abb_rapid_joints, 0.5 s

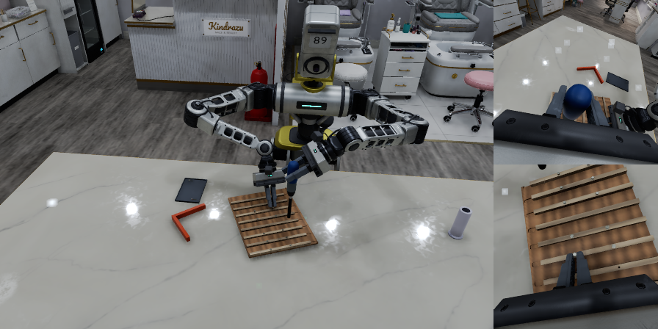R joints 95 47 -113 128 -132 59 -107, 423 -117 35, 48 20 -85, 38 -92 0, 6. L joints 97 25 -85 82 -64 43 -23, 548 -66 265, 25 -81 -52, -96 -29 1, 34. Torso joints 300. Base. Camera 1492 -57 940, -82 -12 -57, -15 99 0
T_ROB_R: MoveAbsJ [94.6,47.1,-113.2,128.3,-131.5,59.3,-107.1], vmax, fine, tool0;
T_ROB_R: g_MoveTo 6.2;
T_ROB_L: MoveAbsJ [97.3,25.2,-85.4,81.7,-64.4,43.0,-23.2], vmax, fine, tool0;
T_ROB_L: g_MoveTo 34.2;
Set_torso [299.5];
Set_base [0.0,0.0,0.0];

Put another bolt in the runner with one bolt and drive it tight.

T_ROB_R: MoveAbsJ [94.6,47.1,-113.1,128.1,-131.1,59.1,-107.3], vmax, fine, tool0;
T_ROB_R: g_MoveTo 21.2;
T_ROB_L: MoveAbsJ [97.4,25.3,-85.4,81.7,-64.4,43.0,-23.2], vmax, fine, tool0;
T_ROB_L: g_MoveTo 0.3;
Set_base [-0.1,0.0,0.0];
